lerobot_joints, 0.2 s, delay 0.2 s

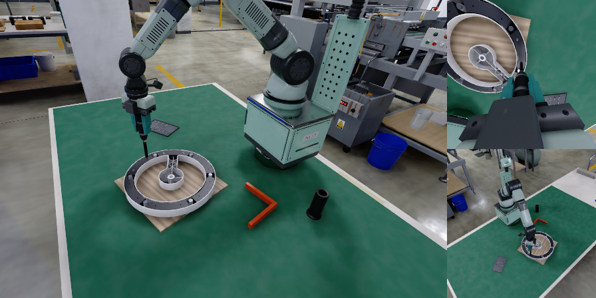R joints 15 44 0 96 0 40 -52, 501 -169 171, 0 0 -100, 59 -81 0, 29. Camera 659 572 616, -45 -68 -58, -85 52 6
{"j1.pos": 15.4, "j2.pos": 44.1, "j3.pos": -0.3, "j4.pos": 95.5, "j5.pos": 0.4, "j6.pos": 40.4, "j7.pos": -51.7, "grip.pos": 31}

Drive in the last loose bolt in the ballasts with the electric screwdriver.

{"j1.pos": 15.4, "j2.pos": 44.5, "j3.pos": -0.2, "j4.pos": 95.4, "j5.pos": 0.5, "j6.pos": 40.2, "j7.pos": -51.7, "grip.pos": 1}
